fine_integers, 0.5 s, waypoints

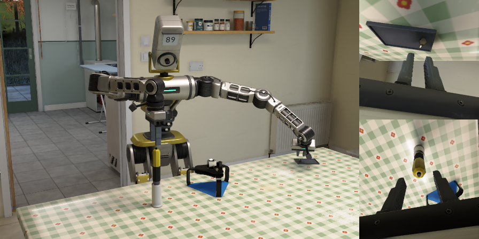R 537 -195 272, 0 1 -100, -100 -3 0, 50. L 291 670 51, -61 36 -70, -51 -86 0, 20. Base. Camera 1985 -624 703, -92 33 -23, 34 94 0
53653,-19457,27242,-22478,21875,50,4957,29114,66995,5138,-26297,7155,10977,1951,0,0,0

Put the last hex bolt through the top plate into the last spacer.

53686,-19447,27255,-22478,21876,50,4957,28912,67187,2078,-26316,7136,10980,1853,2,7,1
